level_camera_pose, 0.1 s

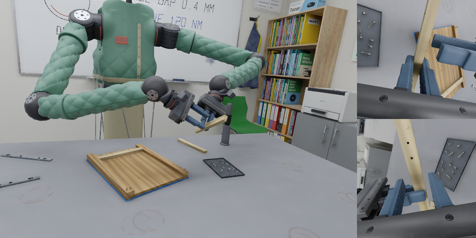R 103 182 773, 85 50 15, -31 71 -63, 39. L 115 212 807, -31 71 -63, -85 -50 -15, 12. Camera 362, 2 23 97, 100 -7 0
R526545443585550515469571437039 L529553452469571437415450485012

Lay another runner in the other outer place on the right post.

R530548444585550515469571437039 L529553452469571437415450485000
